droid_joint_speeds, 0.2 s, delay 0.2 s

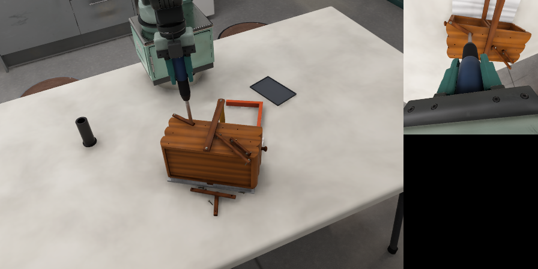R joints 7 18 -5 110 5 45 2, 448 -112 323, 13 2 -99, 31 95 5, 34. Camera 1240 -337 920, -67 22 -70, 39 92 -8

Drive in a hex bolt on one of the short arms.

[-0.01, -0.03, -0.01, 0.03, -0.01, -0.04, 0.05, 1.00]
